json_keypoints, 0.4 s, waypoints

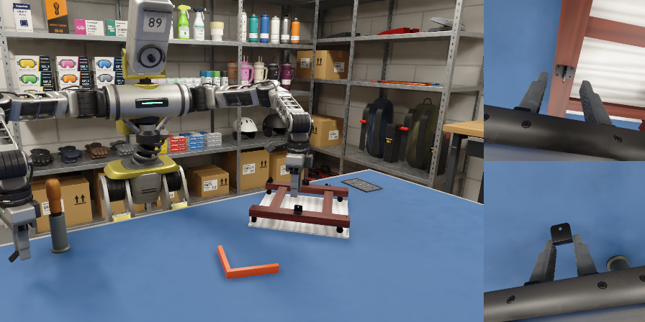R 488 -436 76, 0 -1 -100, -96 -26 0, 25. L 576 292 130, 1 1 -100, -66 75 0, 46. Base. Camera 1395 -386 507, -83 49 -26, 51 86 1
{"right": {"points": [487.5, -435.0, 195.6, 509.8, -429.7, 75.7, 466.2, -441.5, 75.6]}, "left": {"points": [574.7, 291.3, 249.7, 554.0, 316.9, 129.7, 597.7, 267.3, 129.8]}, "base": [0.0, 0.0, 0.000]}

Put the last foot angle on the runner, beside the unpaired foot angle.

{"right": {"points": [475.4, -387.7, 269.6, 493.2, -374.7, 149.7, 458.9, -400.0, 149.4]}, "left": {"points": [536.6, 242.8, 295.8, 533.1, 275.6, 176.0, 552.8, 214.0, 176.0]}}
